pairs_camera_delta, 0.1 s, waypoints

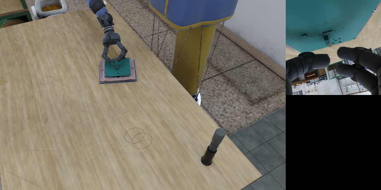R -155 -197 1311, 24 97 -10, 94 -25 -21, 10, tips 0 -17 158, 15 15 160, -15 15 160. Base. Camera 1696, 1 -66 -75

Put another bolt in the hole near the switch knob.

position x=+1 y=+0 z=+3 rotation rx=-10.8 ry=+7.5 rz=+7.0 grip=+1 thumb thumb_x=+0 thumb_y=+0 thumb_z=+0 index index_x=+0 index_y=+0 index_z=+0 middle middle_x=+0 middle_y=+1 middle_z=+0 | base forward=+0 left=+0 turn_left=+0.0
